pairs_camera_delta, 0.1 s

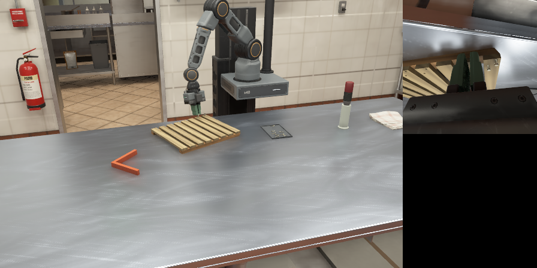R -24 -108 1759, 14 97 21, 82 -24 52, 6. Base. Camera 638, -2 -92 -40

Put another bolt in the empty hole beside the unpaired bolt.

position x=-1 y=+1 z=+3 rotation rx=-4.2 ry=+1.3 rz=-2.8 grip=-6 | base forward=+0 left=+0 turn_left=+0.0
